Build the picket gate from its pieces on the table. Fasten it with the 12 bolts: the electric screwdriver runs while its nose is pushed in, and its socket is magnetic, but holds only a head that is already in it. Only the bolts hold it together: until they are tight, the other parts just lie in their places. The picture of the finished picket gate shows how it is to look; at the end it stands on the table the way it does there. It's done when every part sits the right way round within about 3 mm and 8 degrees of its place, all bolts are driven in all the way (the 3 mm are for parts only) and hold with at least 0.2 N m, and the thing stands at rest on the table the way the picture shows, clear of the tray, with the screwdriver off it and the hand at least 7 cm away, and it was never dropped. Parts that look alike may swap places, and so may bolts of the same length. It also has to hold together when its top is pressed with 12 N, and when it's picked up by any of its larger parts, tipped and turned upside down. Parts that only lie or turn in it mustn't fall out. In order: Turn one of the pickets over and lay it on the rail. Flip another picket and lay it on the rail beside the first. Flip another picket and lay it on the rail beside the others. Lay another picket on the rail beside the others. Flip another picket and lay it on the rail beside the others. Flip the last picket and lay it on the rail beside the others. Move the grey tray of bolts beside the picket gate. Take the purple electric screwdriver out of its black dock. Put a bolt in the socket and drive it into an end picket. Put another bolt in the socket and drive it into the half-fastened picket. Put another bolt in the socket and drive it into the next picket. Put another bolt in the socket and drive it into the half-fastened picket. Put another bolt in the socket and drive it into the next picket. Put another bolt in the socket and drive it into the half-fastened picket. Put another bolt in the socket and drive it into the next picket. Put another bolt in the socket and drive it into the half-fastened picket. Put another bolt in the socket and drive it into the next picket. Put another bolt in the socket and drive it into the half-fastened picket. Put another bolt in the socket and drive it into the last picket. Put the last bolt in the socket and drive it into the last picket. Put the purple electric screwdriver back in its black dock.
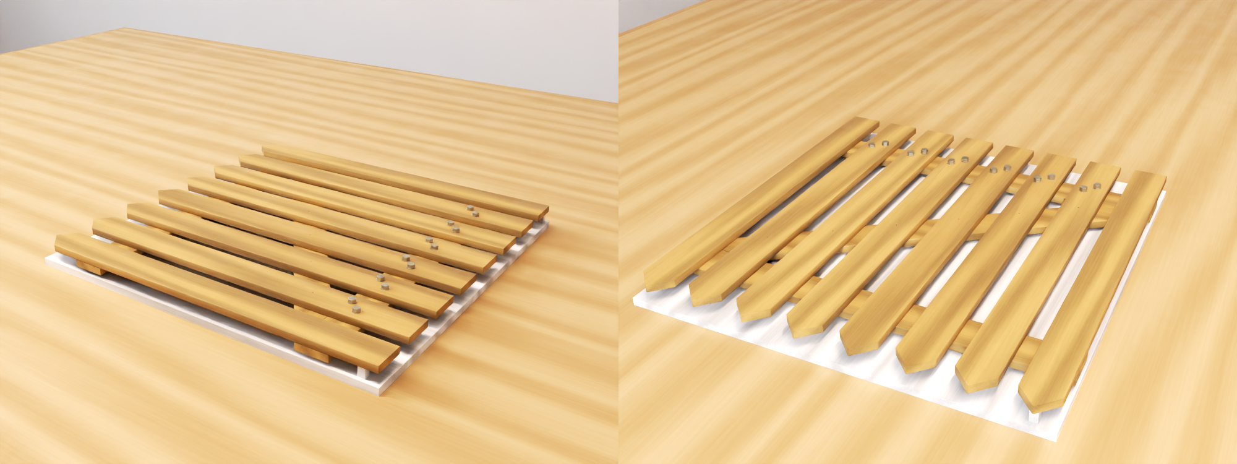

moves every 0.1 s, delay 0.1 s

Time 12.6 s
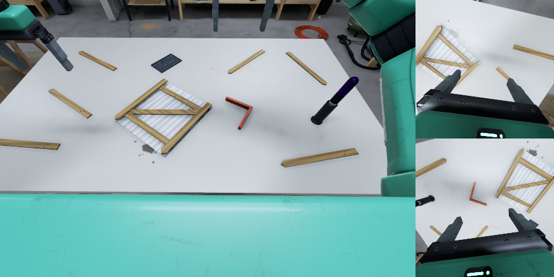C560 R519555363500600500400500501110e595540327 L393569342500600500400500501110e345554273

R501499499 L501499499
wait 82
L502500501501500501500
L503502504503500501500
L504505508505499501500
L504508511506499502500e501500502
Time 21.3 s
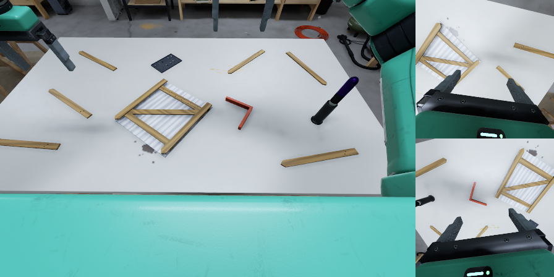C560 R519555363500600500400500501110e595540327 L394570344499600503400499500110e345554273

L505510514508499503500
L506511518510500503500e501499502
L507513521512501504500
L508514524514501504500e501499503
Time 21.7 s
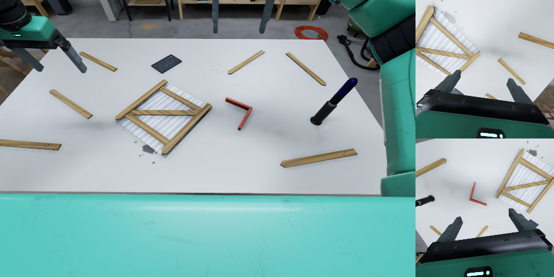C560 R519557363500600500400500501110e595541327 L395577351495599515400495499110e345556274

L510515526515502504500
L512513528517504504500e501499503
L515512528519506505500e501498502
L518511528521508505500e501498502
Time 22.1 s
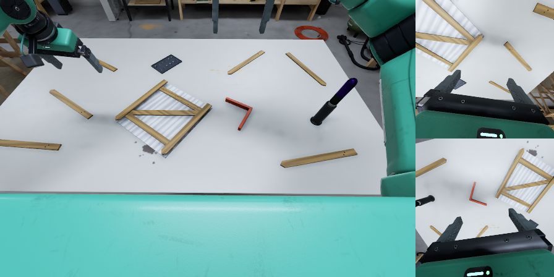C560 R519557363500600500400500501110e595541327 L400583362490593536401489502110e346556274

L523511528521511505500e501500503
L528509526522515504500e501500503
L534507522522518504500e501500502
L539503517523521504500e501500501
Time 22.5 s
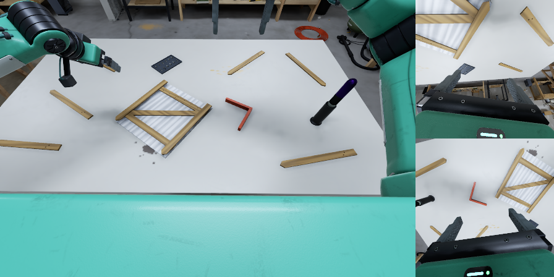C560 R519557363500600500400500501110e595540327 L409588374493577564403480514110e346555275

Re498503500 L541496514523525504500e500499500
L539486512524528506500
L532473512526529509500e497499494
L524460511528529513500
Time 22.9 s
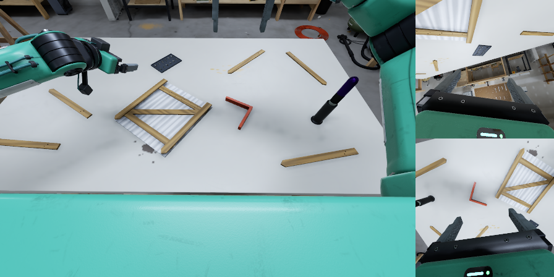C560 R519555363500600499400500501110e595540327 L425584380515552584415463538110e346554275

L518452507531529517500
L515450503533528519500
L512450497535528521500
L512455489536527524500
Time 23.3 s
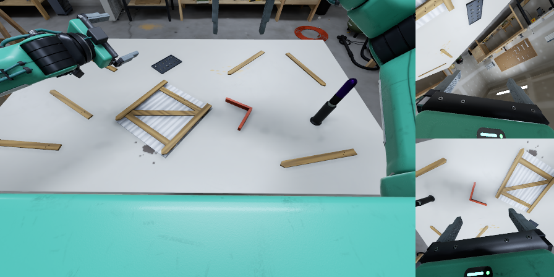C560 R519557363500600500400500501110e595541327 L432567383542521588447427543110e344554270

L511461481536525525500
L510468476536524526500
L507476472536524526500
L505483468537524526500e497501489
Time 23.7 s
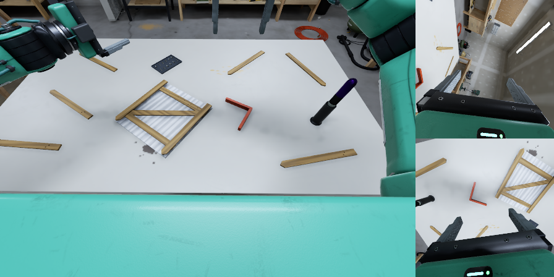C560 R519557363500600500400500501110e595541327 L437552376569499572491401508110e341552263

L503491464536524525500
L503499459535525525500
L507512453531527526500
L511525451525528528500e500495499
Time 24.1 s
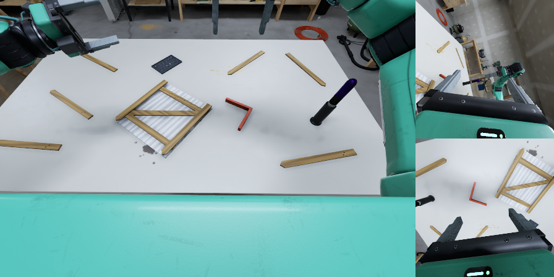C560 R519557363500600500400500501110e595541327 L438551360591500542521413455110e340553257

Re498503500 L512537453516527529500
L509543458509524529500e502493507
Re498504500 L502546465505520530500
L494542470504517530500e503488508
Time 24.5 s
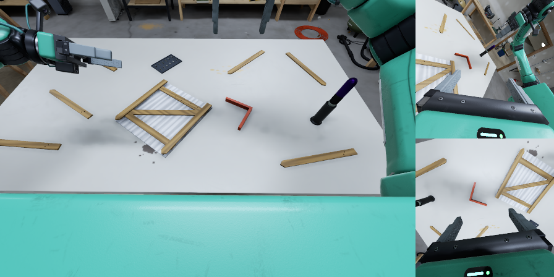C560 R519557363500600499400500501110e595541327 L441564344595529514530435430110e340552257

L486544475503515531500
L480537481503513530500
L475536485502510529500
L471529490502508528500e503492506
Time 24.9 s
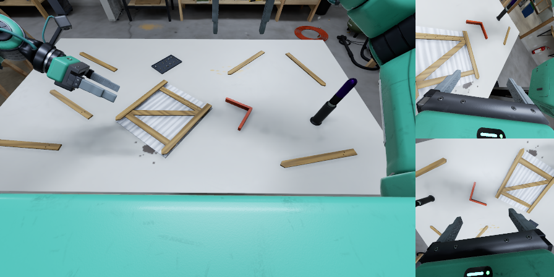C560 R519557363500600500400500501110e595541327 L434585333572570496539456419110e340549259

L469524493503506527500
L469518496503505526500
L470513498503503524500
L471510500503502521500
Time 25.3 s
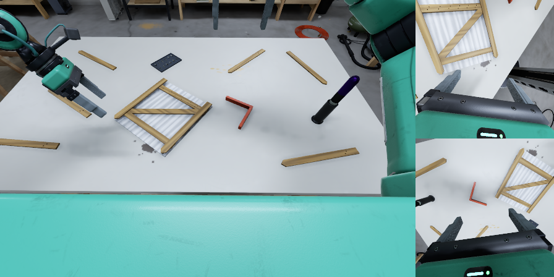C560 R519554363500600500400500501110e595539327 L421592330540591494545475414110e341544260

L473507501502501519500
L475504501502501517500e502492505
L479501501502500515500
L482499501503500513500
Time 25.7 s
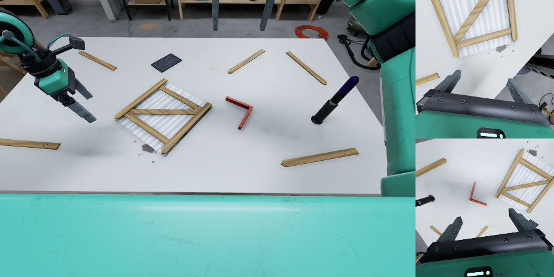C560 R519555363500600500400500501110e595540327 L409596331515599497548490413110e342543261

L486499501502500510500
L490499501501499508500
L493499500501499505500
L497499500501500503500
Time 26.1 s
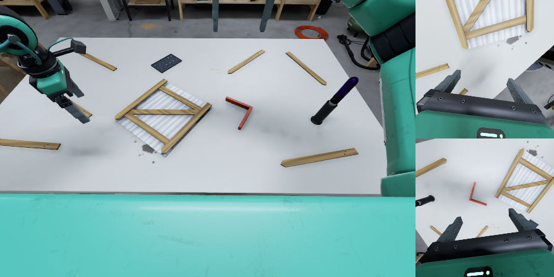C560 R519555363500600500400500501110e595540327 L403596332501600500550499413110e342542261

hold
hold
hold
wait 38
R503500498500501500460 L501497499
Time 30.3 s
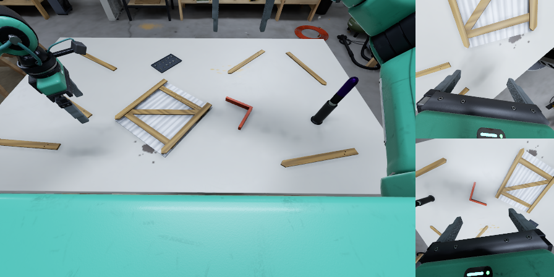C560 R519555363500600500400500501110e595540327 L403596332500600500549500413110e342542261

R507502496500505500460e509495496 L501492499
R515506493500510500460e520489490 L501485499
R526511489501518500472e532486483 L501475498
R535517485500525500500e541485477 L501467498e502491502
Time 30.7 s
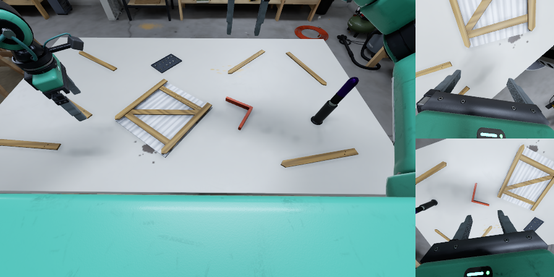C560 R523557361501600500401501511051e599537325 L403592332500600500549500413110e342541261

R541520482500531501500e546482471 L501463498
R545522480500534501500e547489468 L501466499
R546523480500535500500 L501476499
R546522480500535500500 L501485500
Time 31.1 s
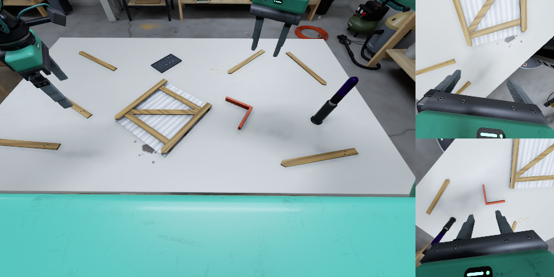C560 R540566354500600500416500554051e618531313 L402578332500600501549501413110e342538262

R547522481500536500500 L500493500
R548522480500536500500e539512465
R548522479500535500500 L501499498
R548523479500535500500
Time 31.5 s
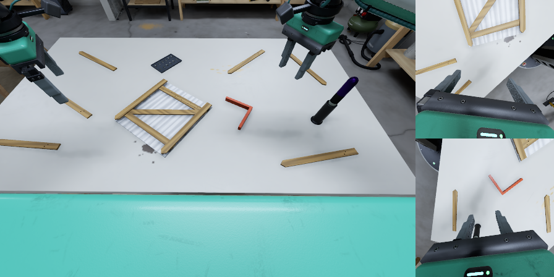C560 R560577346500600500454500589051e635537299 L402576332500600500549500413110e343537262

R548524480499535500500
R547524481499535500500
R546523480500535500500
R544521480500534500500
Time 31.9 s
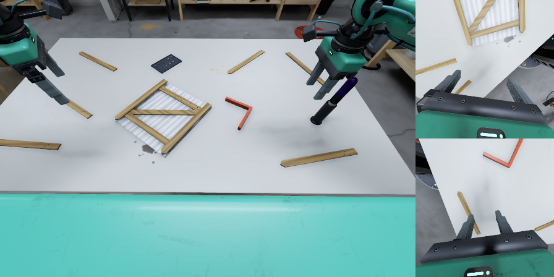C560 R579587339500600500503500600051e649544282 L402577332500600500549500413110e342537262

R540519481500531500500
R534516484500527500500
R525511489500519499500
R515506493500511499500
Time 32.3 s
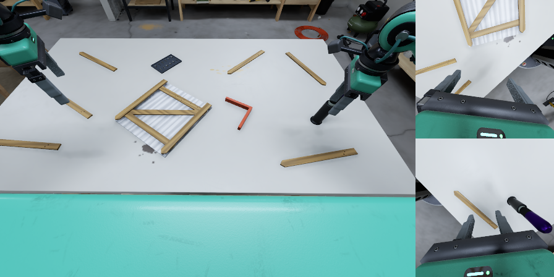C559 R595595332500600500545500589051e657549265 L402576332500600500549500413110e342537262

R506503496500505500500
hold
R500499499
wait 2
B500499499
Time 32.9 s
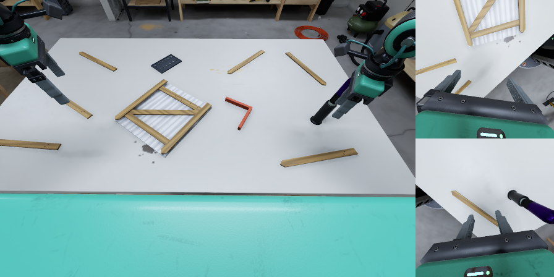C560 R598596331500600500551500586051e658550261 L402577332500600500549500413110e342537262

B502495492
B504486480
R502501500500500500500 B506475465
B508465451
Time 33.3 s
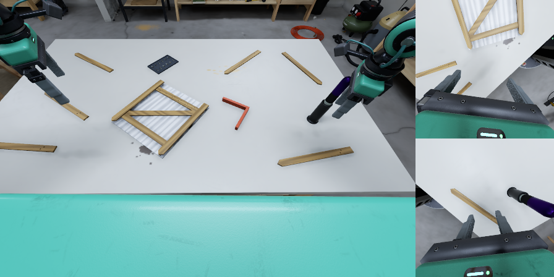C559 R598596331501600500551500586051e660550261 L403577332500600501549500413110e344537263

B511458439
B512453432
B512449427
B511447425
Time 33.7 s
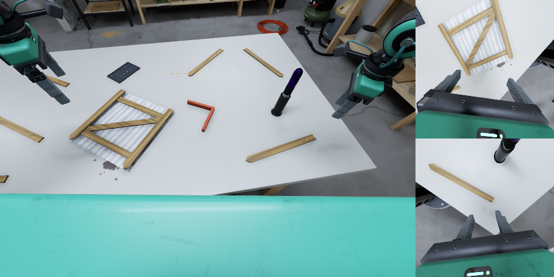C560 R598597331500600500551500586051e658550260 L403577332500600500549500413110e343537262

B511449426
B511453432
B510459440
R498498499 B508467452
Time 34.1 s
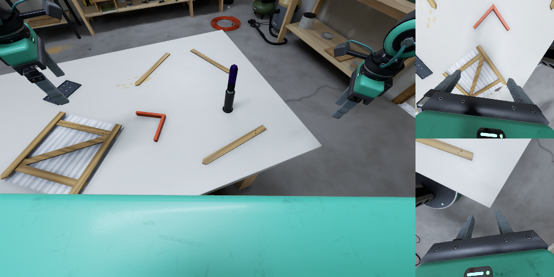C560 R597597330500600500551500586051e657550260 L402576332499600500549500413110e342537262

B506476465
B504487481
B503494490
B506494487
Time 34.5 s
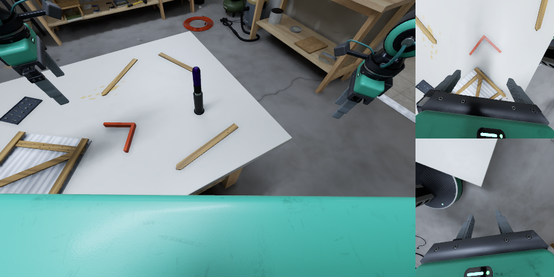C560 R597597330500600500551500586051e657550260 L402576332499600500549501413110e341537262

B513487473
B520479459
B526472446
B530467436
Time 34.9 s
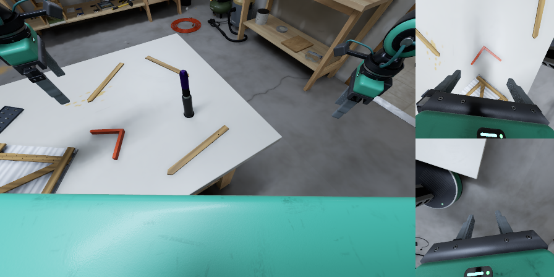C559 R598596331501600500551500586051e660550262 L403577333500600501549500413110e344537264

B533464429
B534462426
B534462425
B533463428
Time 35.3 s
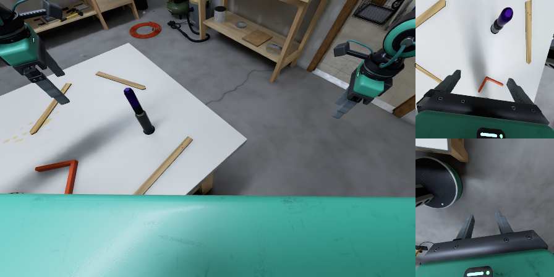C560 R598596331500600500551500586051e658550261 L402577332500600500549500413110e343537262

B531466435
B527471443
B521478455
B514485469
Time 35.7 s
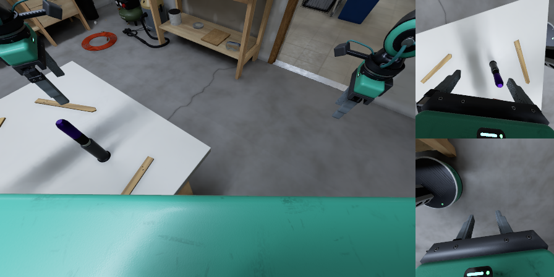C560 R598597330500600500551500586051e657550260 L402576332499600500549500413110e342537261

B507492485
hold
hold
hold
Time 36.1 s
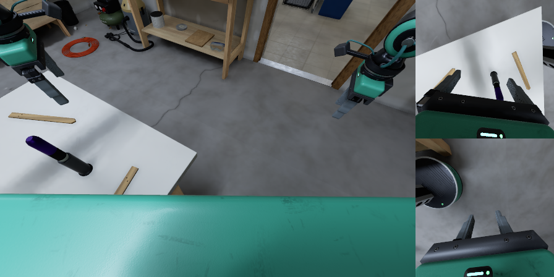C560 R597596330500600500551500586051e658550260 L402576332500600500549500413110e342537262

hold
hold
hold
hold
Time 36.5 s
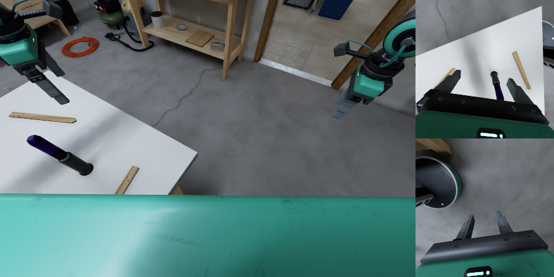C560 R598596331500600500551500586051e658550261 L402577332500600500549500413110e342537262

hold
hold
hold
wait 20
L496502500500497500500
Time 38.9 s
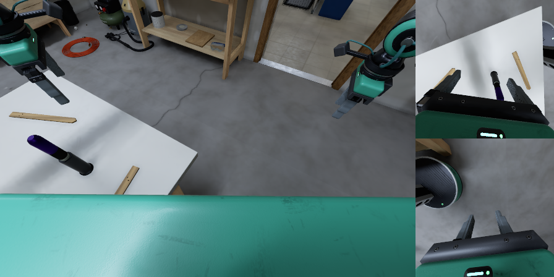C560 R598596331500600500551500586051e658550261 L402577332500600500549500413110e342537262

L491505501500493500460
L482510503500486500460
L473515505500479500460
L464520508500473500463
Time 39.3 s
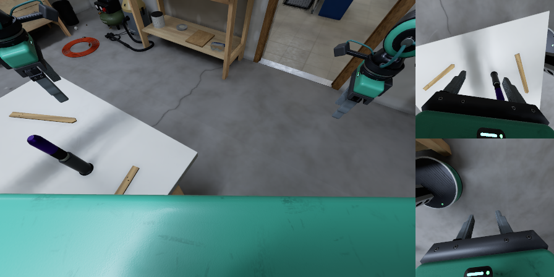C560 R598596331500600500551500586051e658550261 L398579333500600500558500419087e342538261

L459522510500469500500
L456523511501466500500
L455524510501465501500
L456524508500466501500
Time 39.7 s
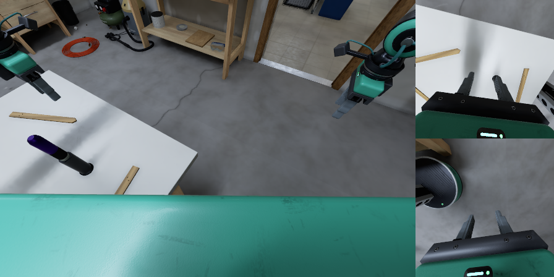C560 R598596331500600500551500586051e658550261 L382588337500600500587500451050e340544255

L456524509500466500500
L455525510501466501500
L454525512501466501500e500501500
L454525512500466501500
